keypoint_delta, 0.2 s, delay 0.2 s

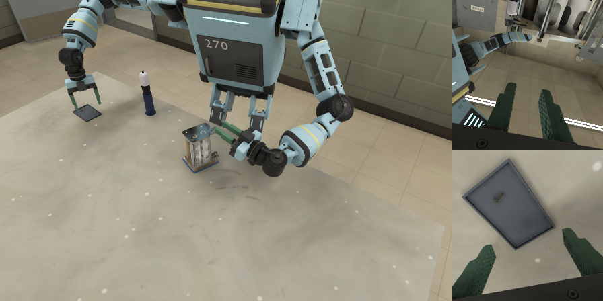R -606 793 1167, 8 98 -15, 88 0 47, 85. L -13 653 825, -79 -22 57, -59 4 -81, 30. Base. Camera 853, 0 67 74, 100 0 0

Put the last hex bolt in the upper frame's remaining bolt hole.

R506489481466502554473503559 L500500500 B500500500
